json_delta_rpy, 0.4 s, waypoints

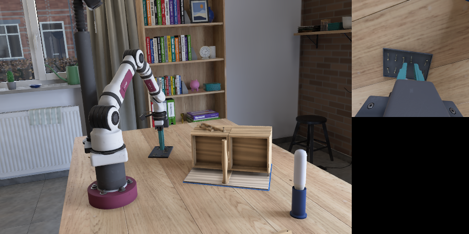R 262 366 34, 2 -1 -100, -38 -93 0, 18. Camera -18 -1036 523, 24 94 -23, 96 -26 -6

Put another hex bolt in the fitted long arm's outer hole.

{"arm": {"position": {"x": 0.0, "y": 0.0, "z": -8.0}, "rotation": {"roll": 0.5, "pitch": 0.4, "yaw": -0.2}, "grip": 0.13}}
